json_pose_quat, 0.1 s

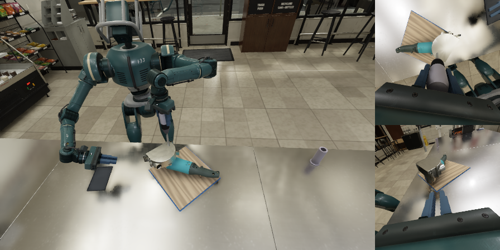R 510 -129 906, 3 92 -39, 100 -3 2, 12. L 488 153 1098, 0 -1 -100, -71 -70 0, 38. Base. Camera 1115 198 1618, -74 7 -67, 14 99 -6
{"right": {"position": [0.510, -0.129, 0.906], "rotation": [0.381, -0.594, -0.584, -0.400], "gripper": 0.012}, "left": {"position": [0.488, 0.153, 1.098], "rotation": [0.003, 0.923, -0.386, 0.000], "gripper": 0.038}, "base": [0.000, 0.000, 0.000]}

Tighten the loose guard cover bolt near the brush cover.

{"right": {"rotation": [0.381, -0.595, -0.584, -0.400]}, "left": {"position": [0.484, 0.183, 1.081], "rotation": [0.003, 0.914, -0.406, 0.000], "gripper": 0.000}}
